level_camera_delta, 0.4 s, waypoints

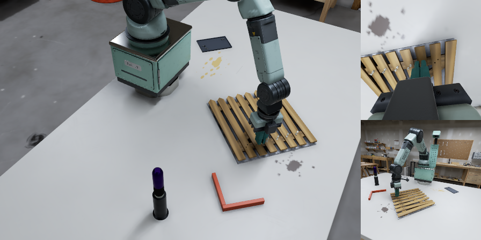R 277 909 782, -1 100 1, -96 0 -29, 5. Camera 958, 0 72 69, 100 0 0

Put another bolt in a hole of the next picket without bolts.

R500503500500500500501
